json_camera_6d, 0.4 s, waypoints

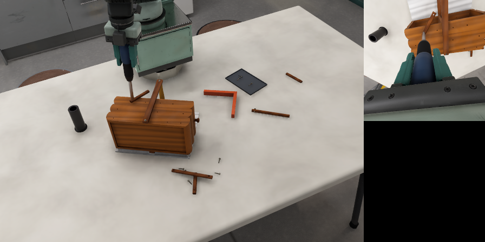R -168 -183 1060, 0 74 67, 98 12 -14, 34. Camera 920, -8 -71 -70
{"arm": {"position": [-0.168, -0.183, 1.060], "rotation": [0.185, -0.656, 0.731, 0.983, 0.124, -0.136], "gripper": 0.034}}

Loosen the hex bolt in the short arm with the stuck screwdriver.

{"arm": {"position": [-0.166, -0.179, 1.068], "rotation": [0.185, -0.650, 0.737, 0.983, 0.110, -0.151], "gripper": 0.000}}
